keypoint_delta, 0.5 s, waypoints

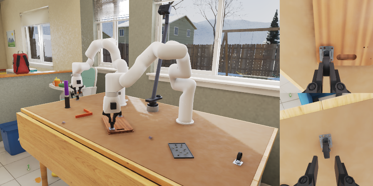R -604 411 1895, 0 100 0, 78 0 62, 32. L -160 417 1131, -1 100 -1, 95 1 31, 12. Camera 500, 0 21 98, 100 -2 0

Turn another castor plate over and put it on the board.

L500509500489499496510499503
